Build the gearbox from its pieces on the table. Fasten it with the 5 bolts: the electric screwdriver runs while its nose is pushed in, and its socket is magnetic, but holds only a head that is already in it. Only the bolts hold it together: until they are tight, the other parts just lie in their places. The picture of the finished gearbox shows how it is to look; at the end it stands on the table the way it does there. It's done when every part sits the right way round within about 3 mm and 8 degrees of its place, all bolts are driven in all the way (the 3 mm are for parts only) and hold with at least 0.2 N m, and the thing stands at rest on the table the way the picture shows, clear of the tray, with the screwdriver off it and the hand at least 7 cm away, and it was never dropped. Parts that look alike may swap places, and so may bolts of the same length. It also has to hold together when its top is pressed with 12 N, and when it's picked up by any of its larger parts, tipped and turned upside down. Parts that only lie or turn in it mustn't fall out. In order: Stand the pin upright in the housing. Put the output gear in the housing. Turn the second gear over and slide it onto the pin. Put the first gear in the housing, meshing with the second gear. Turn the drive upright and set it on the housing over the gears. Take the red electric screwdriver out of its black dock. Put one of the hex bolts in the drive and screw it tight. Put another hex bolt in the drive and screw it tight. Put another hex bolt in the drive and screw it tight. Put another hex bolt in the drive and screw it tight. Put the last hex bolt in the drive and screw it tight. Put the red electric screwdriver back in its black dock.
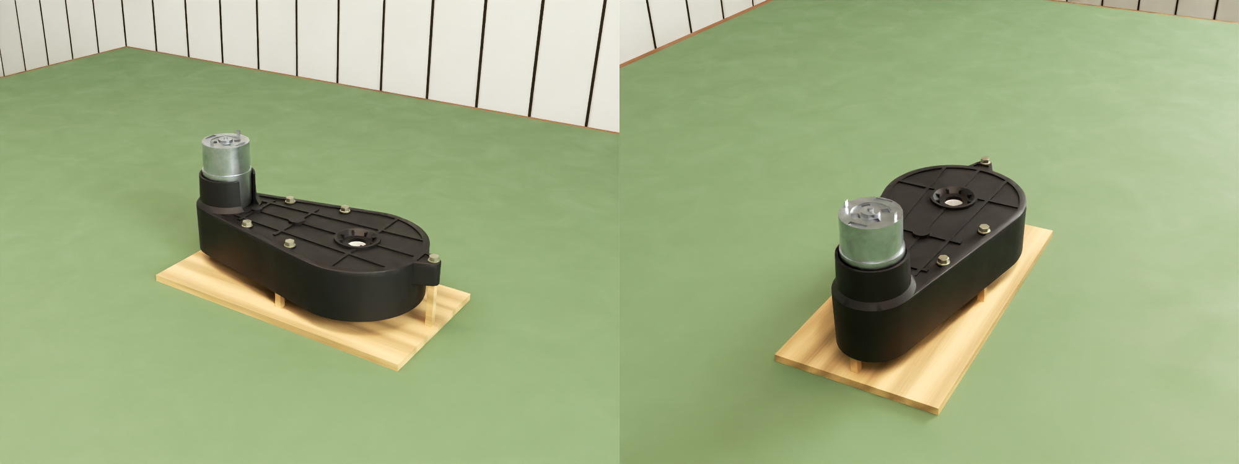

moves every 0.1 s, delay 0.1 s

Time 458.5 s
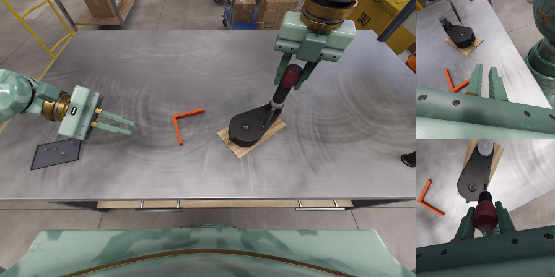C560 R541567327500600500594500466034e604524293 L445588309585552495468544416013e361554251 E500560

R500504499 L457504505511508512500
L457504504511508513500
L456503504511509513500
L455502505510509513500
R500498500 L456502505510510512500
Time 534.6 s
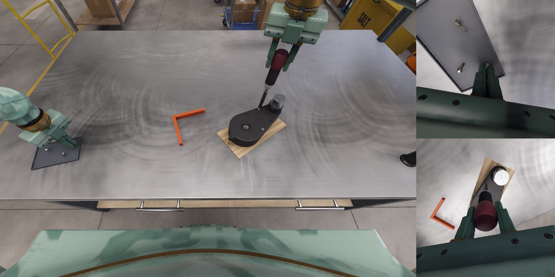C560 R541572349500600500594500466034e594526300 L373632320502600500541499591003e360544255 E500560

R501505499
R501505499
R500503499
hold
hold
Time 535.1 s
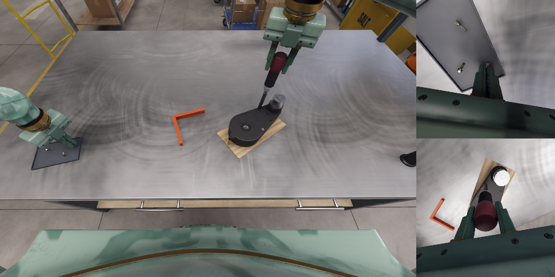C560 R541574349499600500594501465034e595527300 L373632320502600500541499591003e360544256 E500560

hold
hold
R500503500 L500498499500500500509
R500504500 L500494499
R501504499 L502488500501501500500
R501504499 L506482501501503499500
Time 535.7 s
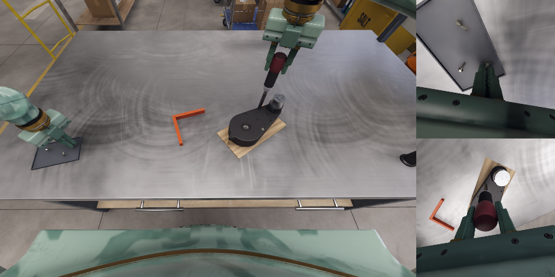C560 R541574349500600500594500466034e594527300 L373631320502600500541499591003e360544255 E500560

L510475501503506497500
R500504500 L512469502504508496500
R500505499 L515464503506511495500
L518460503507513494500
L520458502508514494500
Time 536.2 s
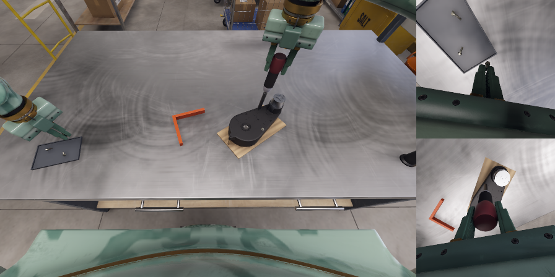C560 R541575349500600500594500465034e594527300 L378616321507600507552490585003e358540249 E500560

L522458502509514494500
R501505500 L525462504509515494500
L529467505510515494500
L533474505511514495500
L538482505511514496500
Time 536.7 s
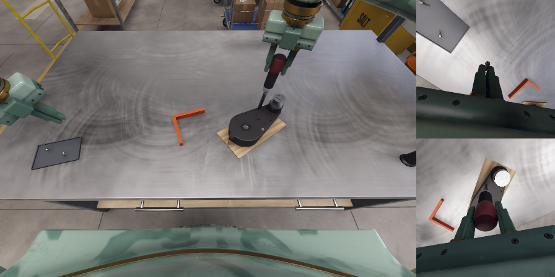C560 R541575349500600500594500466034e595528300 L391595323521596520571471564003e357537243 E500560

R500505499 L543488505511514496500
L547494504511514496500
L548498504512514496500
L549499504513513497500
L549498505514512498500e503501516
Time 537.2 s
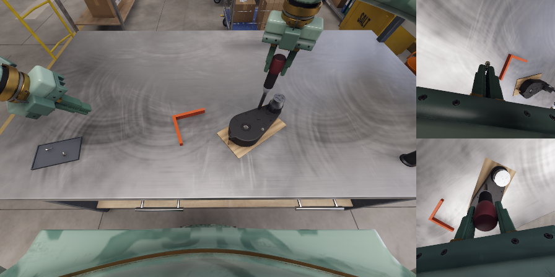C560 R541575349500600500594500465034e595528300 L415589325534588533582455535003e357537245 E500560

R501505500 L550498504514512498500
L550498504514513498500
L550499505514512498500e507505527
L550499505515511499500
R501505499 L550498505515511499500
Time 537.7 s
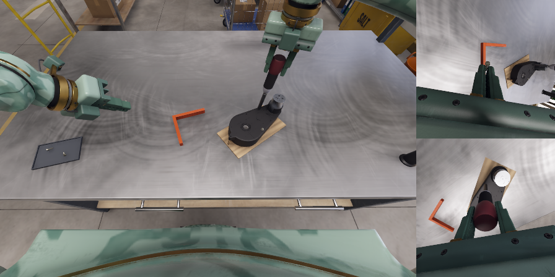C560 R541575349500600500594500466034e595528300 L442588328546576545585447502003e360539257 E500560

L550498504515511499500
L550499504516510500500
R500504500 L549499505516509500500
R500505500499500500500 L548498505516509500500
L548498505517508501500
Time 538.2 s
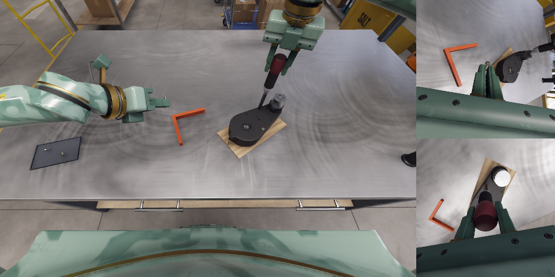C560 R541575348500600500594500465034e595527300 L470586330556562555582452470003e370545276 E500560

L547499504517507501500
L545502504517507501500
L542507505518507501500
R500505499 L539515504518506502500
L535522504518506502500
